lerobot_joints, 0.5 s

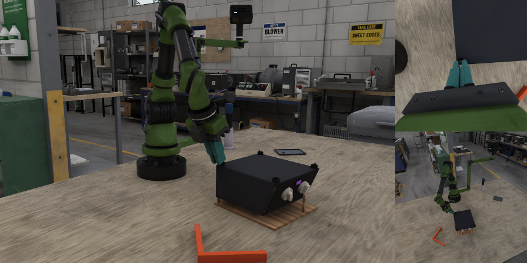R joints 22 16 -12 114 5 78 23, 315 -107 135, 3 42 -91, 100 -7 0, 6. Camera 821 -805 378, -62 76 -20, 77 64 0
{"j1.pos": 22.0, "j2.pos": 15.7, "j3.pos": -12.5, "j4.pos": 113.9, "j5.pos": 5.1, "j6.pos": 78.5, "j7.pos": 22.9, "grip.pos": 6}

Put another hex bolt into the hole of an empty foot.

{"j1.pos": 22.5, "j2.pos": 16.4, "j3.pos": -12.4, "j4.pos": 114.0, "j5.pos": 5.9, "j6.pos": 78.3, "j7.pos": 21.9, "grip.pos": 4}
